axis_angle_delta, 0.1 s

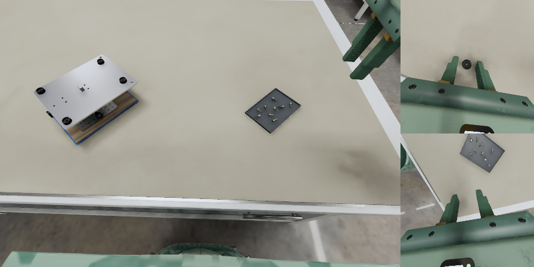R 477 -261 234, 0 0 -100, 100 -8 0, 36. L 369 813 15, 33 9 -94, 27 -96 0, 36. Base. Camera 200 2 450, 51 1 -86, 3 -100 0

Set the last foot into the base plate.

right position: 0.0 0.0 0.0
left position: 0.0 0.0 0.0; rotation: 0.12 0.40 0.91 0.1; gripper: 1.5
base: 0.0 0.0 0.0
